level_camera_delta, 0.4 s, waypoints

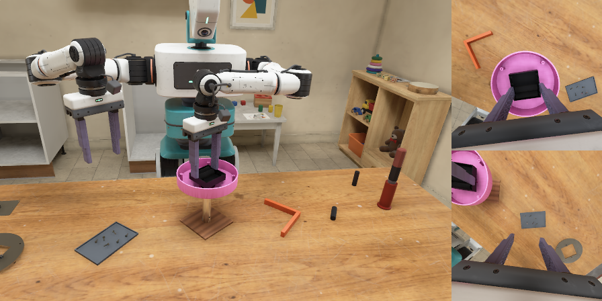R -310 386 747, 0 100 0, -70 0 -72, 68. L -42 462 816, 0 100 0, -70 0 -71, 68. Base. Camera 655, 2 44 90, 100 -4 0

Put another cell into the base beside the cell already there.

R500500499500499500500 L500495500500500500507 B500500500
